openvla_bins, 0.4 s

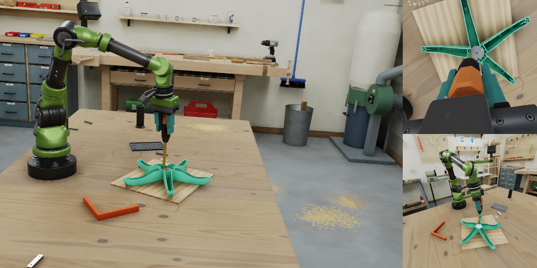R -127 -19 1447, 0 91 42, 86 21 -46, 36. Camera 626, 7 -95 -30

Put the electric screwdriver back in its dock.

128 123 127 128 128 128 70
